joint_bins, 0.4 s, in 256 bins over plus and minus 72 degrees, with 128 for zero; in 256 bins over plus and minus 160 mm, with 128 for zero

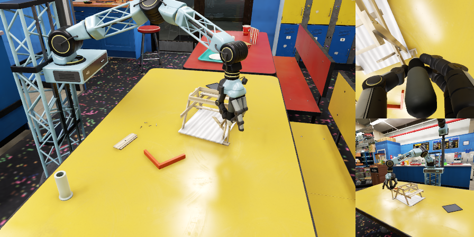R joints -4 67 -49 60 47 69 3, 895 -269 152, 1 -2 -100, 73 -69 2, 24, tips 0 -22 175, 30 18 177, 0 26 178, -30 95 176. Torso joints 508. Base. Camera 826 -1326 729, -12 86 -49, 99 14 -1

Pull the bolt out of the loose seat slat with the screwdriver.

124 131 119 129 136 132 186 16 128 128 128 128 127 127 128 128 128 128 128 128 127 128 128 128
